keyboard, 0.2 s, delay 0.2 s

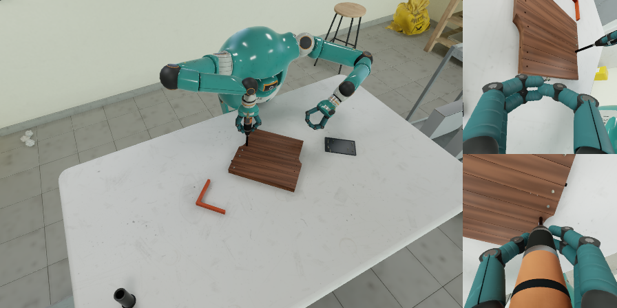R 64 921 919, 1 100 -1, -100 1 4, 25, tips 0 -22 145, 12 21 146, -12 20 145. L 360 962 976, -66 67 -33, -75 -58 33, 0, tips 0 6 129, 12 -3 130, -12 -3 130. Base. Camera 1065, -1 77 64, 100 1 0

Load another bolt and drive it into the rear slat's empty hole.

R> r3 q1 x15
